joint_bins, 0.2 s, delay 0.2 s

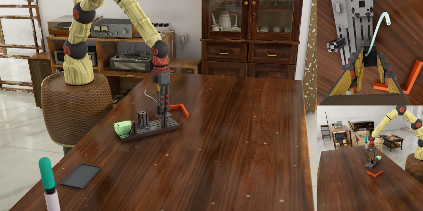R joints 21 27 11 99 0 42 117, 580 -210 96, 0 1 -100, -66 75 1, 27. Torso joints 135. Base. Camera 1073 -1803 809, -28 88 -39, 96 29 -4

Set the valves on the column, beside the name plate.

128 130 129 127 128 126 128 0 128 128 128 128
